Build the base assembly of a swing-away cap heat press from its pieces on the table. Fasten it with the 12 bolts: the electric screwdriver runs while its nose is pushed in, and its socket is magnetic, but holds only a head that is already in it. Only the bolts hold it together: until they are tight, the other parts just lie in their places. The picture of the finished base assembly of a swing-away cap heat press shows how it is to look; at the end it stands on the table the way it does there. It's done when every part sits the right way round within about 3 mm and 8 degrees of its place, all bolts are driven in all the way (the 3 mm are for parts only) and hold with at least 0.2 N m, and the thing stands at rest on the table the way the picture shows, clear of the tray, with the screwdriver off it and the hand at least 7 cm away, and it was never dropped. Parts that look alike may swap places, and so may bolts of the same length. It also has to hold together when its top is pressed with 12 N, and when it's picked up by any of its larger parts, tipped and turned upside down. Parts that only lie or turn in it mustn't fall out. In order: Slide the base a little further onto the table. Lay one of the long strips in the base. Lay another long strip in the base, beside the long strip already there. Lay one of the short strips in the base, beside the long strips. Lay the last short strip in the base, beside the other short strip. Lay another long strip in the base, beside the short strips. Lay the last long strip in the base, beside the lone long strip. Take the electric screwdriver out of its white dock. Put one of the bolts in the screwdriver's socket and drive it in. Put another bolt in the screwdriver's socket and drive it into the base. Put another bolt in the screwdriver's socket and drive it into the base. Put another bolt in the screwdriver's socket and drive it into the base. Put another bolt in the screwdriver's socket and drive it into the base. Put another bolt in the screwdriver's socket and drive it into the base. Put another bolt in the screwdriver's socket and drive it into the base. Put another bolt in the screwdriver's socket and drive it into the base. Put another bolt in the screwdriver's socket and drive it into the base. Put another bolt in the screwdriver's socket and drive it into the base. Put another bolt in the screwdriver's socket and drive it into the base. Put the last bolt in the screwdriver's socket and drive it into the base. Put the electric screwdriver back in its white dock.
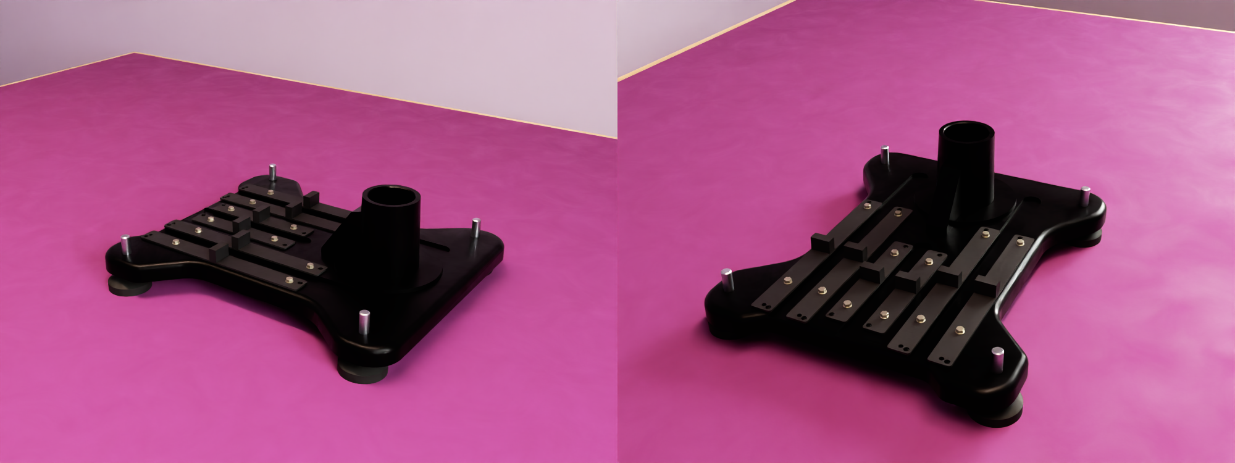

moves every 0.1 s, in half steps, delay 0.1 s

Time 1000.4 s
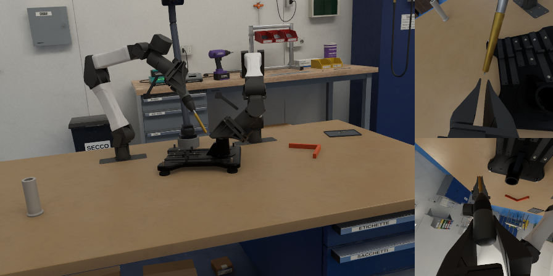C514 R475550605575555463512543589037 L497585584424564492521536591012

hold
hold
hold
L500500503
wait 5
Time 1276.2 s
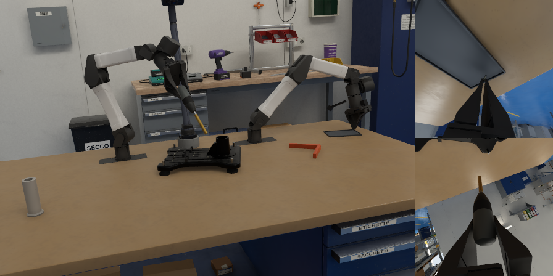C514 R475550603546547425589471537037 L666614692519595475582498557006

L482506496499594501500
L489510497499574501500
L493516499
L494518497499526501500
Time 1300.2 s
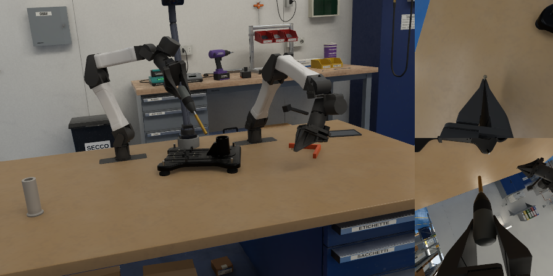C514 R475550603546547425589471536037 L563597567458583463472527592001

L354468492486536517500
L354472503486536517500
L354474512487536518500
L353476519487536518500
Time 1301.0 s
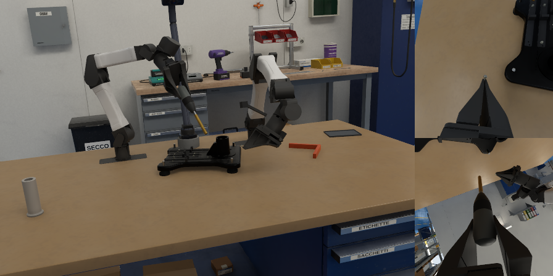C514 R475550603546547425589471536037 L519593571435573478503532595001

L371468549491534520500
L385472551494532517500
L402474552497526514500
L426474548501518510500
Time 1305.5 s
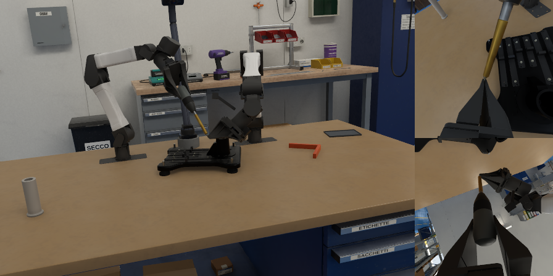C514 R475550603546547425589471537037 L494585585425566492521535591001

L503492500499500501500
L504492501
L501494504
L497494506
L496494507
L494494506
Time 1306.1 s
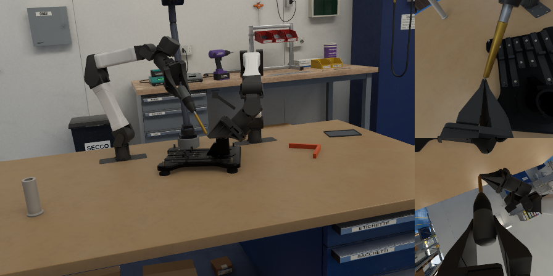C514 R475550603546547425589471537037 L494585585426566492521535591001

L493494504500500503500
L492496500
hold
L494496500503500503500
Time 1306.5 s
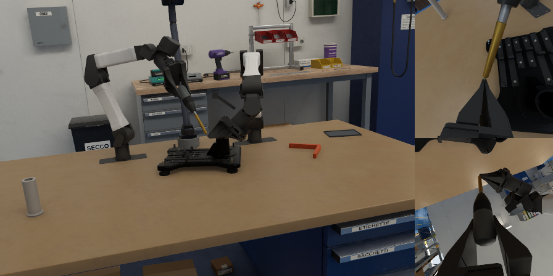C514 R475550603546547425589472537037 L493585585425566492521535591001

L497494500
L500492500501502501500
L503490503
L503490506500502503500
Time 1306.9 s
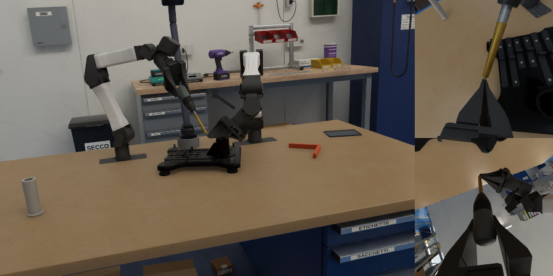C514 R475549603546547424589471536037 L494585585426567491521536591001

L500490508
L494490508
hold
L491492506
L491492506501500504500
hold
L494492506
hold
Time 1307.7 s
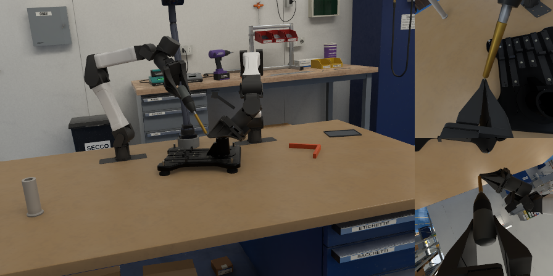C514 R475550603546547425589472536037 L493585585426566491521535591001

L497492506501502504500
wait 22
R511478492493498490500 L494490506
R516476493486486497500 L491490506500504506500
R521474496480472506500 L491488506499504507500
R525474497472458514500 L494486506
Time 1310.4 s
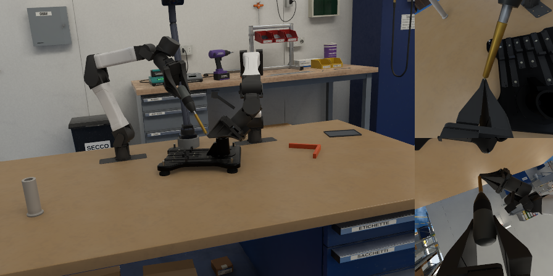C514 R475550603547546425588474540037 L493585585426566491521535591001

R527476499466448520500 L497486503
R525476500463440522500 L500486503
R525476503460438525500
R524476504460436525500
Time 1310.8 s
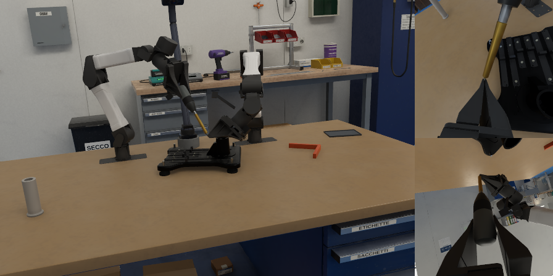C514 R476550603559545433577495564037 L494584585426566491521536591001

R521478504460436525500 L494490506500502506500
R520478503460436525500 L490490504
R518480504460436525500 L489492503
R516484507462436527500
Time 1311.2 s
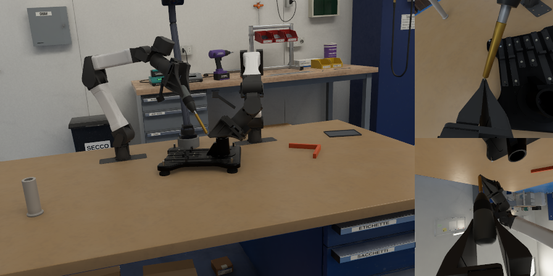C514 R476550604567546442559514579037 L494584585426566491521536591001

R514486509463436528500 L490494501
R513486507463436528500
R514486506464438527500
R513486504466440525500 L493494501501500504500
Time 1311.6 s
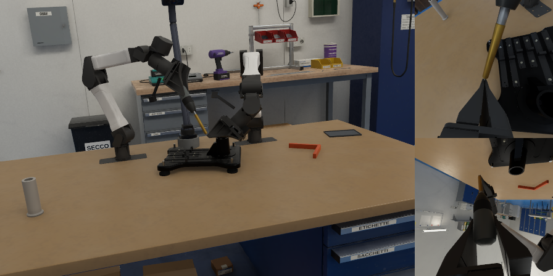C514 R475551604573550454534532588037 L493584585425566491522536591001

R511484500469450520500
R511482497 L497492503
R514478494483478503500
R514474492489490494500 L501492501
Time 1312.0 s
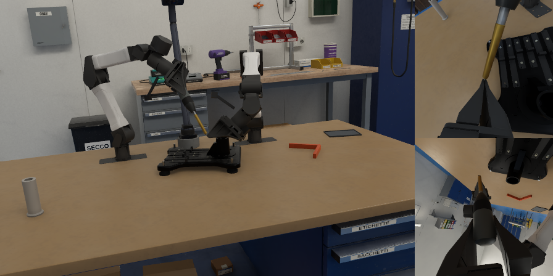C514 R475551604575555462513543589037 L493584585425566491521536591001

R517470492490496490500 L503496500500500503500
R518468490 L504502496499500501500
R518466490490498487500 L506506494499500499500
L506510492497500497500
L506512492
hold
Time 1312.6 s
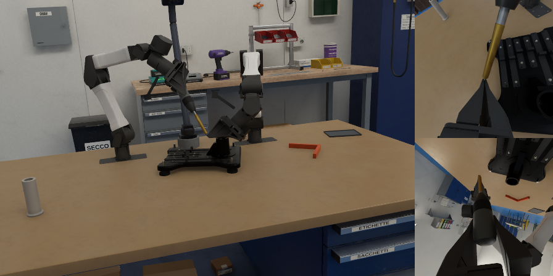C514 R475551604575555462513544589037 L494585584425566491521536591001

L507512493499500496500
hold
hold
hold
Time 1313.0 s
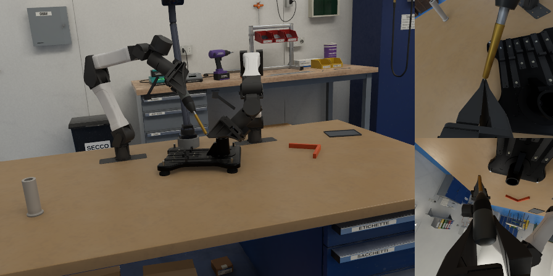C514 R475551604575555462513544589037 L494585584424565491521536591001

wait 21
L506508494497500497500
L504504496499500499515
L504504496499500499511
hold
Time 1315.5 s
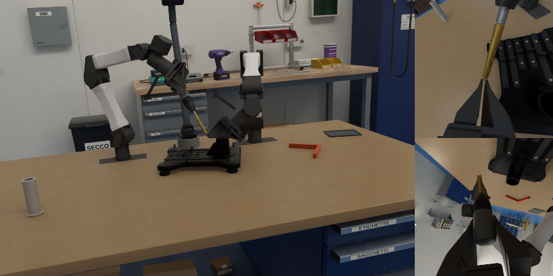C514 R475551604575555462513544589037 L494585584424565491521536591012

hold
L501504499
L503504500
L504504501
L507504501500502500500
L508502500
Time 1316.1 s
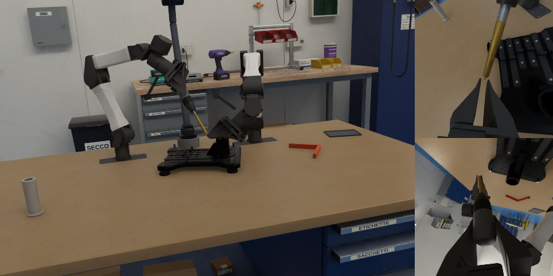C514 R475551604575555462513544589037 L495585584425565491521537591012

L513502499499504501500
L514502497
L516504496500502503500
L513504496
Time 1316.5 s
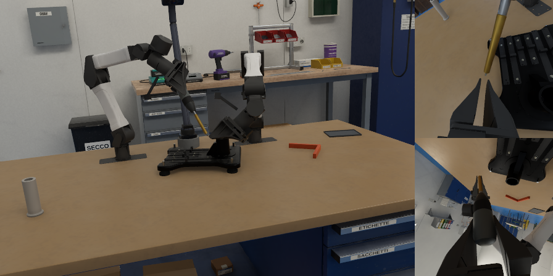C514 R475551604575555462513544589037 L497585583425565491521537590012

hold
hold
hold
hold
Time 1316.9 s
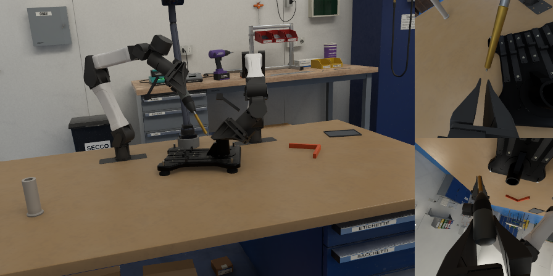C514 R475551604575555462513544589037 L498586583425565491521537590012

hold
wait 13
L500498500501500501500
hold
hold
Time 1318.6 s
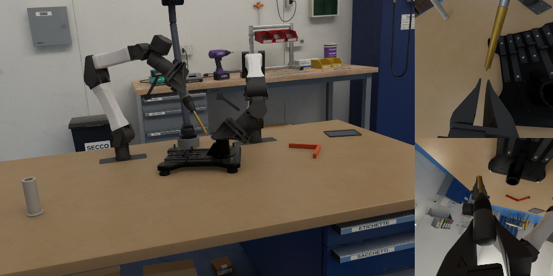C514 R475550604575555462513544589037 L498586582424565491521537590012

hold
hold
hold
hold
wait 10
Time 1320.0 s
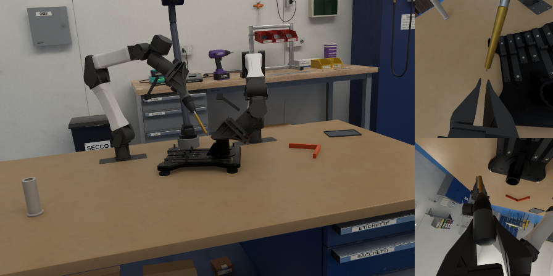C514 R475550604575555462513544589037 L498586582424565491521537590012

hold
hold
hold
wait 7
R517472492494500489500 L501502501500502500500
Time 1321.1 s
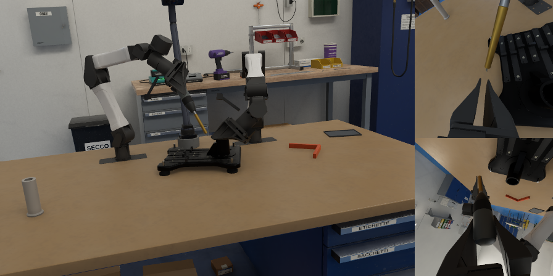C514 R475550604575555462513544589037 L498586582424565491521537590012

R511486494506506494500 L513518499494504494500
R507502499523516503500 L530536496487508487500
R510516499541528513500 L561550502479514473500
R513524499556540520500 L592558511473520459500
R520528492563548525500 L619556526471524447500
